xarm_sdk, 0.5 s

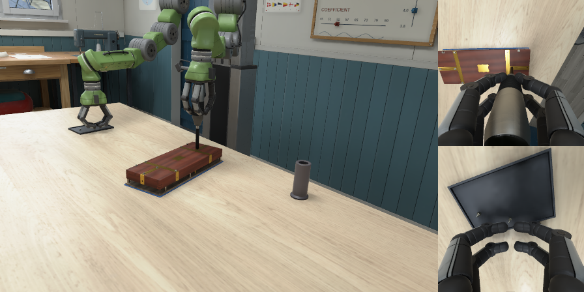R 587 21 17, 0 5 -100, -99 14 1, 8, tips 18 -12 130, 18 12 130, -18 12 130, -18 -12 130. L 455 505 171, 2 -1 -100, -96 -28 -2, 11, tips 19 13 145, 18 -14 145, -18 -12 144, -18 12 144. Base. Camera 1109 1362 423, -62 -72 -32, -76 64 5
right.set_servo_cartesian([586.9, 20.5, 16.9, 179.7, 3.0, -98.0])
right.set_gripper_position(51)
right.move_thumb(18.4, -11.7, 130.1)
right.move_index(18.4, 11.8, 130.5)
right.move_middle(-18.4, 12.3, 130.4)
right.move_ring(-18.4, -11.8, 130.4)
left.set_servo_cartesian([455.4, 505.1, 170.6, -178.9, -1.2, -73.8])
left.set_gripper_position(76)
left.move_thumb(18.8, 13.1, 144.6)
left.move_index(18.4, -14.2, 144.7)
left.move_middle(-18.4, -12.0, 143.7)
left.move_ring(-18.4, 11.6, 143.7)
base.move(0.0, 0.0, 0.0)

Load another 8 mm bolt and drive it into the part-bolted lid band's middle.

right.set_servo_cartesian([587.2, 20.8, 16.8, 179.7, 3.0, -98.0])
right.set_gripper_position(54)
right.move_thumb(18.4, -11.6, 130.3)
right.move_index(18.4, 11.5, 130.5)
right.move_middle(-18.4, 11.7, 130.3)
right.move_ring(-18.4, -11.3, 130.3)
left.set_servo_cartesian([455.8, 504.9, 165.3, -179.3, -1.3, -73.8])
left.set_gripper_position(3)
left.move_thumb(16.0, -3.9, 136.5)
left.move_index(26.4, 11.8, 130.8)
left.move_middle(-10.4, 10.2, 132.7)
left.move_ring(-10.4, -12.2, 130.8)
